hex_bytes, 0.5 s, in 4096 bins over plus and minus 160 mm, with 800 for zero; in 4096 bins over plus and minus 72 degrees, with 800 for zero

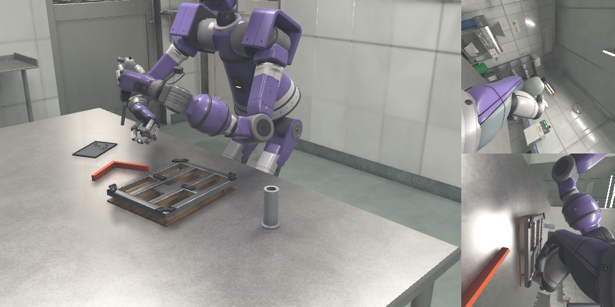R -295 538 1515, -30 57 -76, 93 0 -37, 0, tips 17 39 107, 19 52 108, 6 44 70, -10 41 63. L -333 283 1533, -49 -34 80, 83 11 55, 0, tips 35 -64 103, 20 -38 67, 5 -37 66, -9 -34 61. Base. Camera 636, 0 35 94, 100 1 0

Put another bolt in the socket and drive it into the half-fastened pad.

800800800847800818FEE80080080080080080080080080080080080074F78E77685B7C8731FFF800800800800800800800800800800800800800800800
